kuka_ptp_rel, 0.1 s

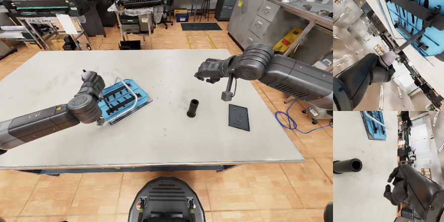R joints 99 54 -82 113 62 -55 -6, 576 -173 922, 51 -23 -83, 46 89 4, 0, tips 17 36 106, 19 58 108, 7 43 74, -10 40 66, -21 39 59. L joints 74 65 -76 128 -6 -84 -3, 547 366 934, 51 85 -9, -85 52 12, 0, tips 36 -63 103, 20 -35 72, 5 -34 71, -9 -30 66, -21 -29 65. Torso joints 182. Base. Camera 155 2 1254, 59 1 -81, 1 -100 0

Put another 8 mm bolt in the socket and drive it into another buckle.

; hold
